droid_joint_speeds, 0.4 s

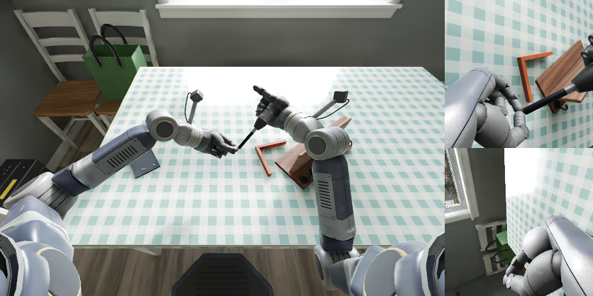R joints 39 20 -41 116 38 -54 124, 557 -102 270, 58 77 28, 65 -22 -72, 0, tips 16 21 124, 21 27 114, 6 41 75, -10 38 74, -22 37 73. L joints 41 58 -82 100 82 -58 88, 434 -49 143, -37 -87 -31, -74 7 67, 0, tips 18 -38 106, 19 -51 108, 6 -44 66, -10 -41 59, -21 -40 54. Torso joints 504. Base. Head 0 53. Camera 108 0 597, 60 0 -80, 0 -100 0

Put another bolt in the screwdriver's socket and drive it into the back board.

[0.01, 0.02, 0.01, -0.01, 0.02, -0.01, 0.00, 1.00, 0.000, 0.000, 0.000, 0.000, 0.000, 0.000, 0.000, 0.000, 0.000, 0.000, 0.000, 0.000, 0.000, 0.000, 0.000, 0.00, 0.00, 0.00, 0.00, 0.00, 0.00, 0.00, 1.00, 0.000, 0.000, 0.000, 0.000, 0.000, 0.000, 0.000, 0.000, 0.000, 0.000, 0.000, 0.000, 0.000, 0.000, 0.000, 0.000, 0.000, 0.000, 0.000, 0.00, 0.00]
